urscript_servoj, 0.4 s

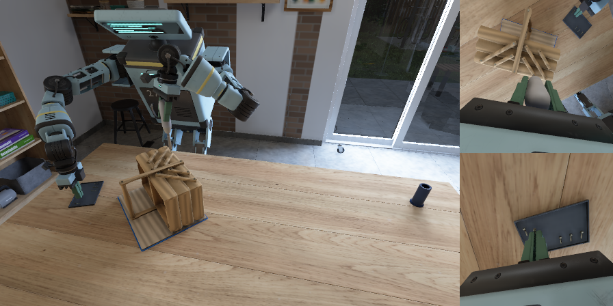R joints 112 20 -117 62 -79 64 -68, 613 -183 793, 0 0 -100, -95 -31 0, 2. L joints 102 35 -47 115 86 -115 32, 462 160 1097, 19 -16 -97, -65 -76 0, 33. Torso joints 423. Base. Camera 1211 565 1468, -82 -18 -54, -21 98 0
servoj([1.9625, 0.3503, -2.0409, 1.0873, -1.3707, 1.1251, -1.1839]) # right
rq_move(250) # right
servoj([1.7823, 0.6163, -0.8163, 2.0106, 1.5048, -1.9997, 0.5626]) # left
rq_move(178) # left
set_torso([0.423])
set_base([0.000, 0.000, 0.0000])

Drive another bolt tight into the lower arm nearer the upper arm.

servoj([1.9626, 0.3507, -2.0411, 1.0882, -1.3709, 1.1249, -1.1834]) # right
rq_move(245) # right
servoj([1.7781, 0.6164, -0.8185, 2.0139, 1.5010, -1.9969, 0.5633]) # left
rq_move(255) # left
